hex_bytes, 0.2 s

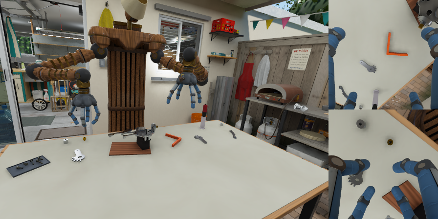R -459 383 946, 0 100 0, 97 0 25, 72, tips 0 -51 179, 41 0 179, 0 41 179, -41 0 179. L 146 222 1006, 0 100 0, -95 0 -33, 195, tips 0 110 179, 110 0 179, 0 -110 179, -110 0 179. Base. Camera 540, 2 27 96, 100 -7 0

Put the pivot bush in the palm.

9227788CB7F37F680EBEB80086D80A7A880080B8007A880B85880080B800800800800800800000800800800800800800800800800800800800800800800
